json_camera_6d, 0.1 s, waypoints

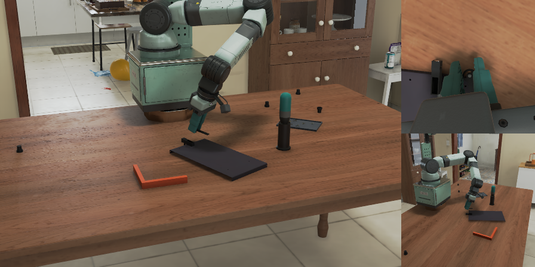R -19 -22 1852, -30 80 52, 54 -30 79, 17. Camera 685, -1 -94 -35
{"arm": {"position": [-0.019, -0.022, 1.852], "rotation": [-0.785, -0.517, 0.341, 0.540, -0.302, 0.786], "gripper": 0.017}}

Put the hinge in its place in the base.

{"arm": {"position": [-0.009, -0.005, 1.873], "rotation": [-0.662, -0.451, 0.599, 0.737, -0.247, 0.629], "gripper": 0.000}}
